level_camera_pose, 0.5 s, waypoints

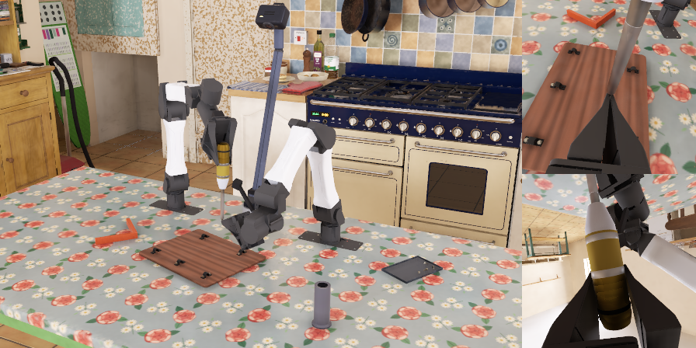R -110 537 1712, 34 47 -81, 91 6 42, 36. L -110 716 1698, -69 48 54, 66 9 75, 1. Camera 1600, 0 32 95, 100 1 0
R472634678534547419591506542036 L473679674431548554566509575001

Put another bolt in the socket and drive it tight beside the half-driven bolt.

R472635678534547419591506542026 L472678675430546555565509575000
